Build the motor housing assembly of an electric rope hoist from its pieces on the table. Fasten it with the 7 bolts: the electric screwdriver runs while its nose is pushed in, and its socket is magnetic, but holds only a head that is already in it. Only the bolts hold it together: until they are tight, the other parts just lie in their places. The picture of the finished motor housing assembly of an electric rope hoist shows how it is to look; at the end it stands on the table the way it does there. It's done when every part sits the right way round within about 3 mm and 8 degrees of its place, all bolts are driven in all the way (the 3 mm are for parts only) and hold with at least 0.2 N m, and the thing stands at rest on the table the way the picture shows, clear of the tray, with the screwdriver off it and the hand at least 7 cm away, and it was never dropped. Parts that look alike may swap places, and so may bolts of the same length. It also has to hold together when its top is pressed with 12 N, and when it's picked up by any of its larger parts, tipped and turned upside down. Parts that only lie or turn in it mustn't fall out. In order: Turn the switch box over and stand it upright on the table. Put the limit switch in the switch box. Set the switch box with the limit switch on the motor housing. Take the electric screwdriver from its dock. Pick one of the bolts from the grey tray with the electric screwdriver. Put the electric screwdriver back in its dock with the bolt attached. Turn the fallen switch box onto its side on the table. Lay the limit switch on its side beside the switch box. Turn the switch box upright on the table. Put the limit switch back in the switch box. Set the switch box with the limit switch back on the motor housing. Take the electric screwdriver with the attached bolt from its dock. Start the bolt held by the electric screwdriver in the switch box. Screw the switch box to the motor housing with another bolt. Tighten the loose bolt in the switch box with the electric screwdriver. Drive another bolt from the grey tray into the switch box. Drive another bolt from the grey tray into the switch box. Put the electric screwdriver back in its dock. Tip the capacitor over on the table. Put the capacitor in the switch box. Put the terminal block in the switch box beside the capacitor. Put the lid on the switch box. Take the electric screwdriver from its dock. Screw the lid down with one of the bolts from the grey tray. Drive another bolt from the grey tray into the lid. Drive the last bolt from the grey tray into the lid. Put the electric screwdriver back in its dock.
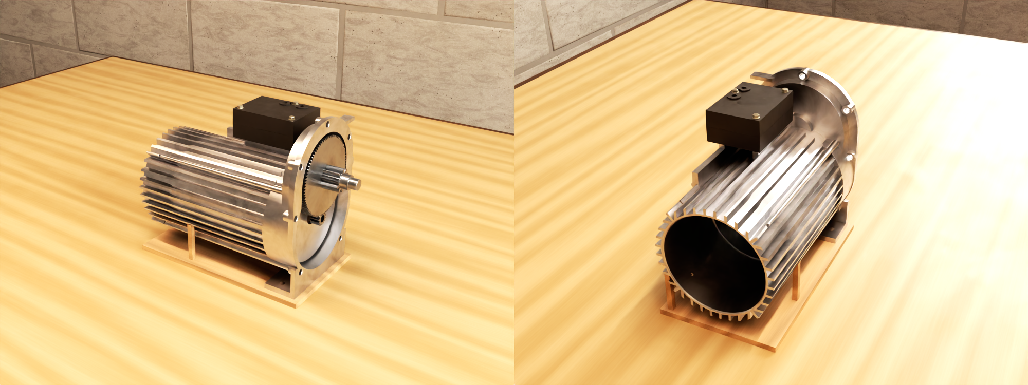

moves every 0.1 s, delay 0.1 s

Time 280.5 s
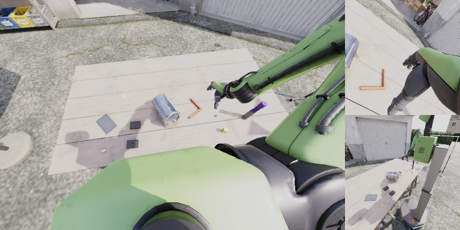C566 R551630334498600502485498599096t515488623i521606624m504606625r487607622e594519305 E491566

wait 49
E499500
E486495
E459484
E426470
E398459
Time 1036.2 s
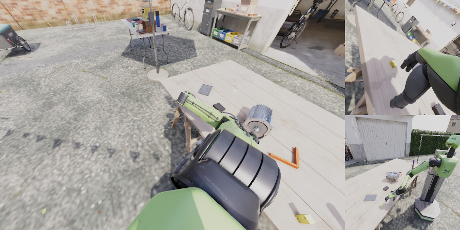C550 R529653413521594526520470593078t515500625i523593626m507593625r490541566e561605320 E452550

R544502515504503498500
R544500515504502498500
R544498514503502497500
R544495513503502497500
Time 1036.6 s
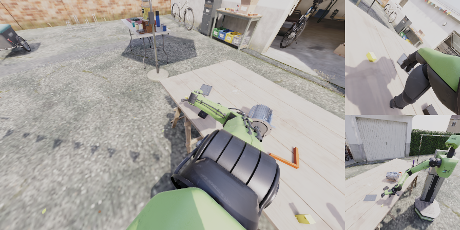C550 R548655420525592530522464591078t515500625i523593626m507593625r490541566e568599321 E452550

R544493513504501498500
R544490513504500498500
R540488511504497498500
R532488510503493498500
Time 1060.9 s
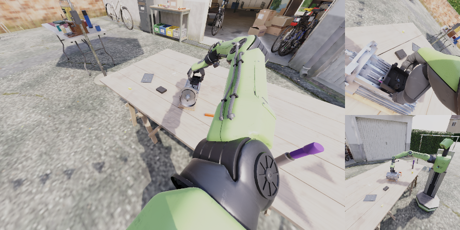C550 R537610418501600507406498534053t515513624i524580625m507580626r490543557e557540343 E452550

hold
hold
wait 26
R499501496498499501500
R499502491496498502500
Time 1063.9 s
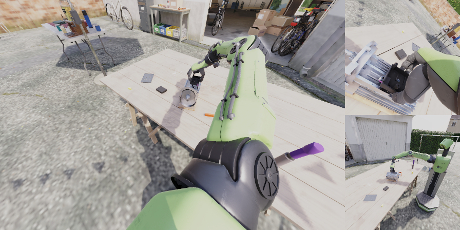C550 R537610418501600507406498534053t515513624i524580625m507580626r490543557e557540343 E452550

R498504488495497503500
R498505487495497503500
R498503488496497503500
R498502491497498503500
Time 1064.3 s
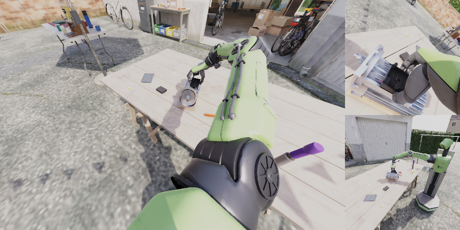C550 R537612413497600500405497531053t515513624i524580625m507580626r490543557e558541342 E452550

R499501494498499501500
hold
hold
R500499500500500500500
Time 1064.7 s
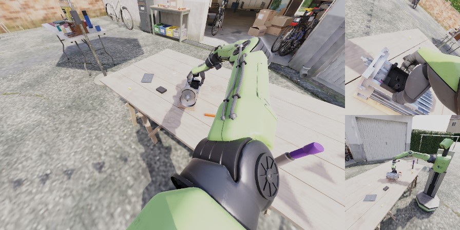C550 R536612411495600497404496529053t515513624i524580625m507580626r490543557e559541342 E452550

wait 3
R500499499
R500498499
R500497500
hold
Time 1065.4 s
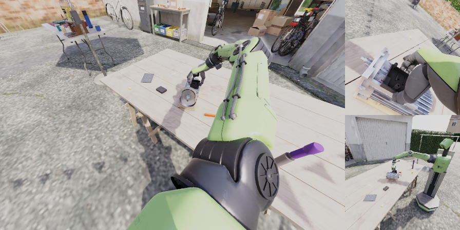C550 R536612411494600497404496529053t515513624i524580625m507580626r490543557e559541342 E452550

hold
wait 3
R499500499
R499503499
R500507499501501500500
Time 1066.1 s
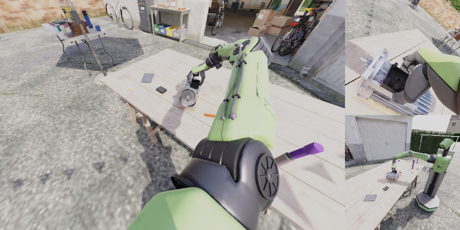C550 R536612411495600497404496529053t515513624i524580625m507580626r490543557e559541342 E452550

R501506499
R500502499i499495500
hold
Rt501509500
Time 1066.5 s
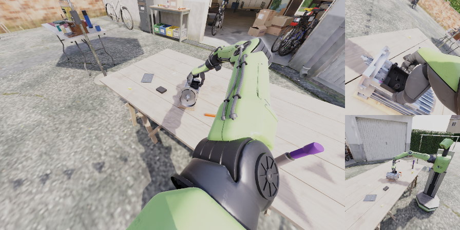C550 R536614410494600498405495530053t515513624i524580625m507580626r490543557e560542341 E452550

hold
hold
R500500500
R500502500501500500500
R499503499
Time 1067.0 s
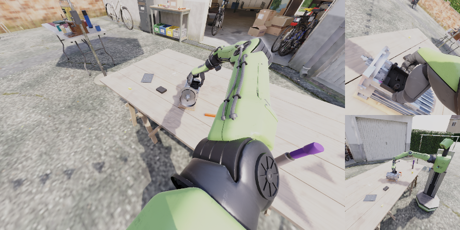C550 R536614410494600498405495530053t516513625i523580626m507580626r490543557e560542341 E452550

R500502499
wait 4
Rt500508499
hold
hold
hold
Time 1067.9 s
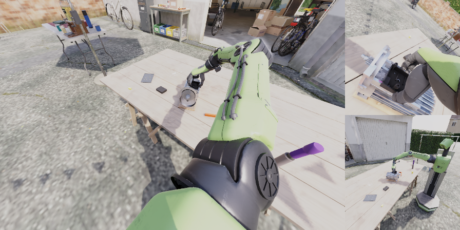C550 R536615410494600498405495530053t515513624i523580626m507580626r490543557e560542341 E452550

R500500500
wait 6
R500500500500500499500i500496499
Rt500503500i500498500m500498500
Rt500499500i500501500m500501500
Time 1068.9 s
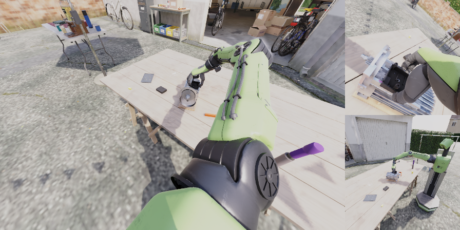C550 R536615411495600498405496530053t515513624i523580625m507580626r490543557e560542342 E452550

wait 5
Rt500501500
hold
hold
hold
hold
Rt500502500
hold
hold
hold
hold
Ri500499500
hold
Rm500499500
hold
hold
hold
hold
Rt500502500
hold
hold
hold
Ri499498501
hold
hold
hold
Ri500499499m500499500
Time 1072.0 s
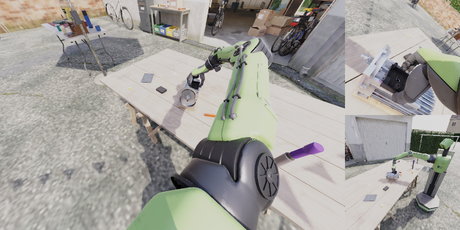C550 R536615411495600498405496530055t515512624i523581626m507581626r490543557e560542342 E452550

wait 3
Ri501499500
Rt500503500
hold
Rt500495500i500506500m500507500r500499501
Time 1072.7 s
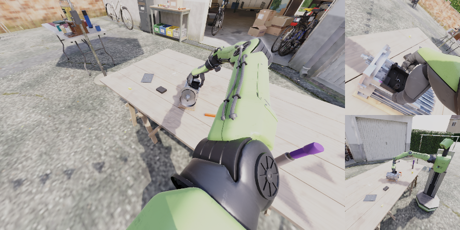C550 R536615411495600498405496530055t515512624i524581626m507581626r490543557e560542342 E452550

Rt500493500i500508499m500509499r500499505
Rt500493500i500507499r500499505
Ri500503500m500502500r500499506
Rt500499500r500499505
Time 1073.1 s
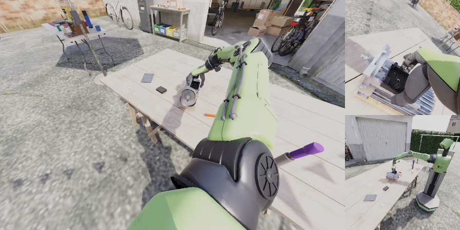C550 R536615411495600498405496530068t515506624i524588625m507589625r490541561e560542342 E452550

hold
Ri500499500
hold
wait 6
R500498500
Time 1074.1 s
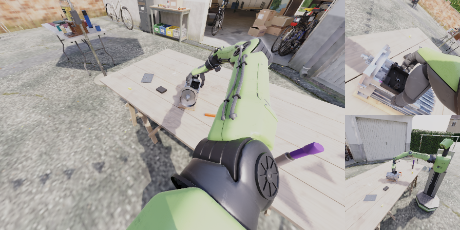C550 R536615411495600498405496530069t515505624i524589625m507589625r490540566e560542342 E452550

R500496500500500501500
R499492500
R500488499499499501500
R501483502499499500500
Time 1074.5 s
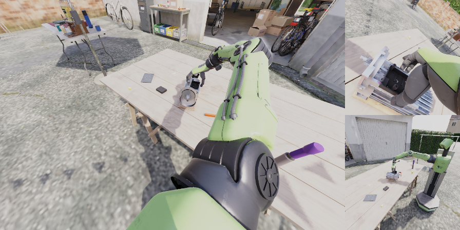C550 R536612411494600498405495529069t515505624i524589625m507589625r490540566e560542341 E452550

R502480506500500499500
R504477513503502498500
R507476520507504497500
R506482516506504497500
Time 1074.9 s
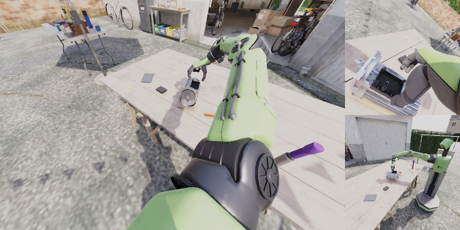C550 R538603415496600501405496531069t515505624i524589625m507589625r490540566e558540342 E452550

R502493507
hold
hold
hold
hold
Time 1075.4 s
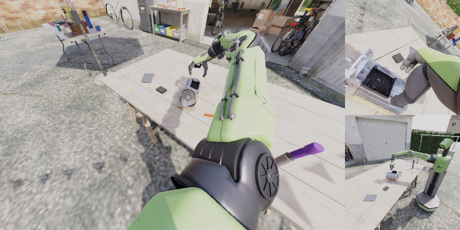C550 R539600418498600505406497533069t515505624i524589625m507589625r490540566e556539343 E452550

hold
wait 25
Rt500498500i500503501m499501500r500499502
Rt500493500i499508501m499506500r500499516
Rt500487499i498514499m498512500r499514542
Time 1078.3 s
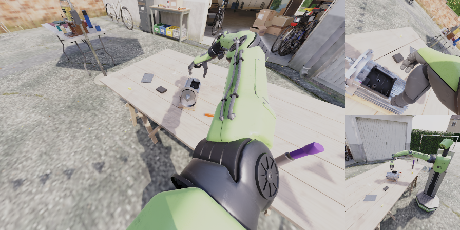C550 R539600418498600505406496533072t515504624i524591626m506590625r490539568e556539343 E452550

Rt500486499i498512498m498514500r498544552
Ri498508499m499511500r498558535
R500499500r499550511
Rt500499500
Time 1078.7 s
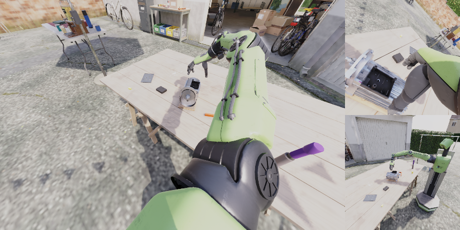C550 R539600418498600505406497533096t515489623i521606624m504606626r488589623e556539343 E452550

Rr500511498
hold
hold
R500495500e501493500
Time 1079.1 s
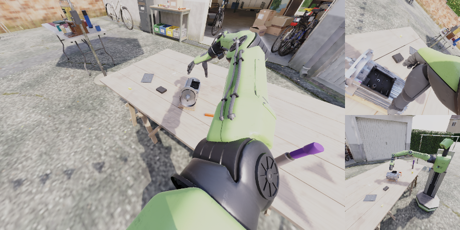C550 R539600418498600505406497533096t515488623i521605625m504606626r487606621e556539343 E452550

R500487500e501486500
R500481499e501480500
R500479499e500478500
R499483499e500481500
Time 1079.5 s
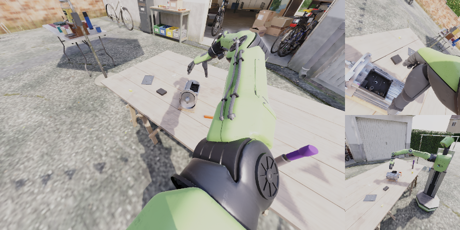C550 R539600418498600505406496533096t515488623i521605625m504606626r487607621e556540343 E452550

R499491500
hold
hold
R500499500
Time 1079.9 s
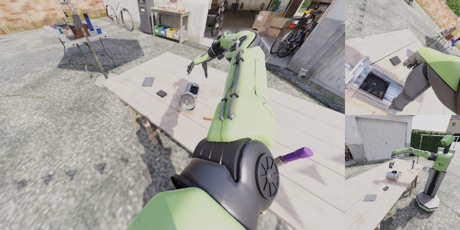C550 R539600418498600505406497533096t515488623i521605625m504606626r487607621e556539343 E452550

hold
hold
B499500499
R504500500 B494500491
R516500499500502500500 B485500478
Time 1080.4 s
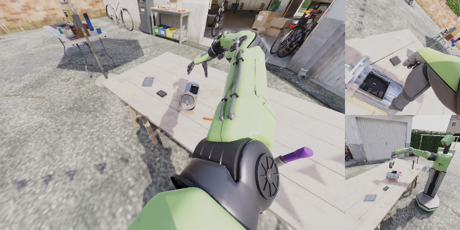C550 R539600418498600505406497533096t515488623i521605625m504606626r487607621e556539343 E452550

R532499496500504501500 B476501463
R543498493500505501500 B468502450
R544499492500505501500 B460502440
R535499492500505500500 B455503435
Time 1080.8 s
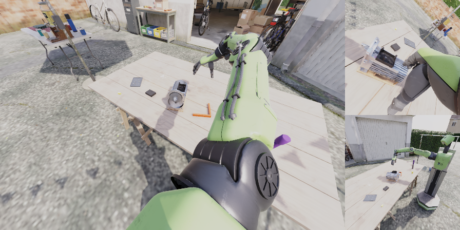C550 R550600417498600504408496538096t515488623i521605625m504607626r487607621e560542341 E452550

R526499493500504500500 B453503430
R519499494500503500500 B453503429
R508499497 B454503432
R499499500500500499500 B457503437
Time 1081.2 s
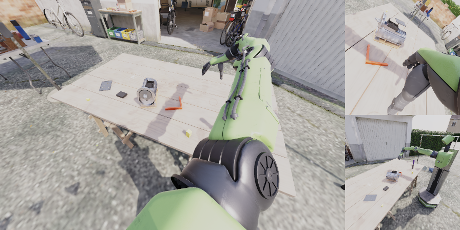C550 R562600415497600504410496543096t515488623i521605625m504607626r487607621e563546340 E452550

R489499502500499499500 B463502446
R477499505500497499500 B471501457
R467499507500496499500 B479501470
R461500507500495499500 B489501483
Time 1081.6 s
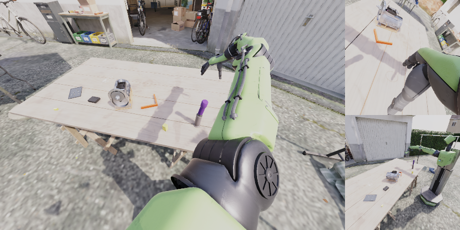C550 R558600416497600504409496542096t515488623i521605625m504607626r487607621e561545341 E452550

R458500506501495499500
R460500505501495500500e489488503
R472501502
R488500500500498500500
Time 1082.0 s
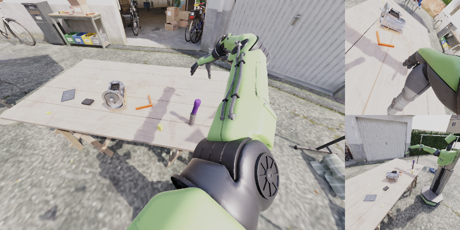C550 R543602418498600505406497535096t515488623i521605625m504607626r487607621e558540342 E452550

R497498500
hold
R498500500
hold
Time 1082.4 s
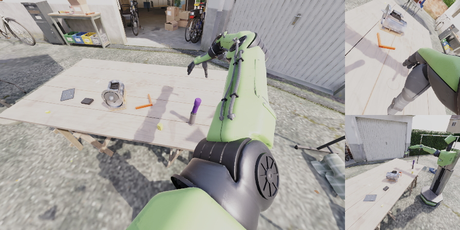C550 R539600418498600505406497533096t515488623i521605625m504607626r487607621e556539343 E452550

hold
hold
hold
hold
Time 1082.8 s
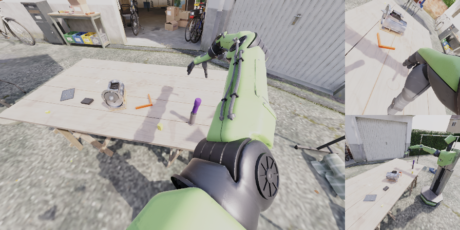C550 R539601418498600505406497533096t515488623i521605625m504607626r487607621e556539343 E452550

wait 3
R501502498500499500500
R507509494500496499500
R513517489501492499500
R519523484501488499500
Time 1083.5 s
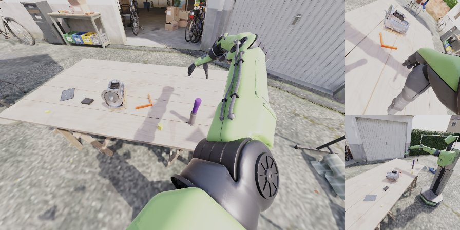C550 R541603417499600505404497529096t515488623i521605625m504607626r487607621e557539343 E452550

R523527480501485498500
R524527478501485499500
R523526477501485500500
R523525476501485500500
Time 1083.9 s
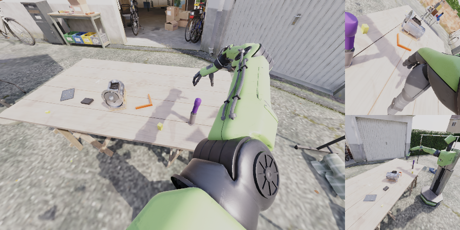C550 R551615408498600507400498508096t515488623i521605625m504607626r487607621e562545341 E452550

R523524475502485501500
R523522475502485502500
R522521474502486502500
R521520474503486503500
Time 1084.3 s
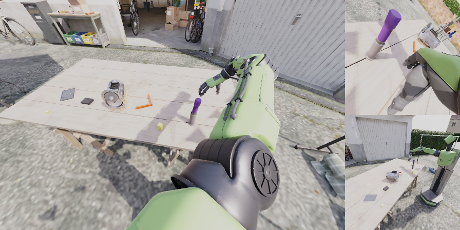C550 R561625397494599510401496484096t515488623i521605625m504607626r487607621e568551338 E452550

R520519474503486504500
R519518474503487504500
R517516473504487505500
R514513475505487506500
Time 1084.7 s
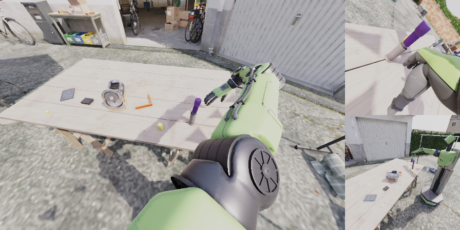C550 R570634386486598513407491464096t515488623i521605625m504607626r487607621e574556334 E452550

R509511478506487507500
R503508482507488509500
R499505485508489510500
R496503489509489510500
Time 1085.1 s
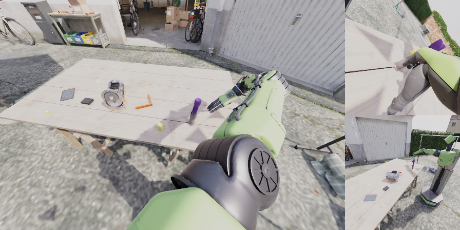C550 R573638378470594519417485446096t515488623i521605625m504607626r487607621e579560329 E452550

R493501491510490510500
R492501492510491511500
R491501492510491511500
R491500492510491511500
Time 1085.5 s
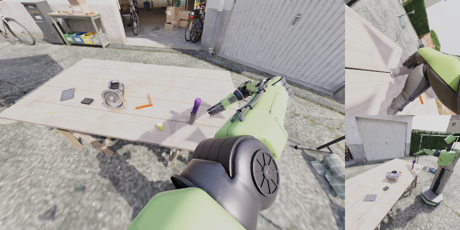C550 R570639374452584527429482432096t515488623i521605625m504607626r487607621e582563326 E452550

R491499493511492511500
R491499494511493511500
R490499494511493511500
R490498493511493511500
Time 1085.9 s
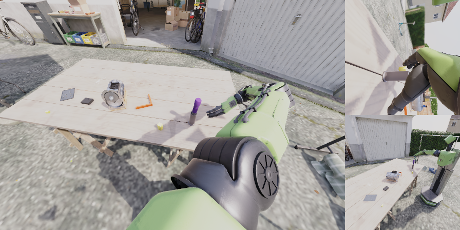C550 R565638372436569533441483421096t515488623i521605625m504607626r487607621e584567323 E452550

R490498493512493511500
R490498493512494511500
R489498493512494511500
R489498493512494511500
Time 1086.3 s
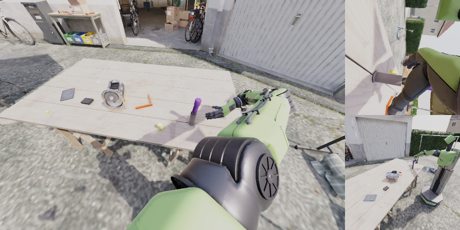C550 R560637369422551536452489413096t515488623i521605625m504607626r487607621e586570321 E452550

R490497493512495511500
R490497493512496512500
R490496493513496512500
R490495494513496511500
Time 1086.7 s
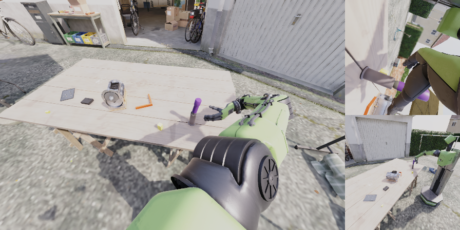C550 R555635366412528538460498408096t515488623i521605625m504607626r487607621e587574318 E452550

R490495494512496510500
R492496494510497509500
R495498495507499506500
R497499498503499503500
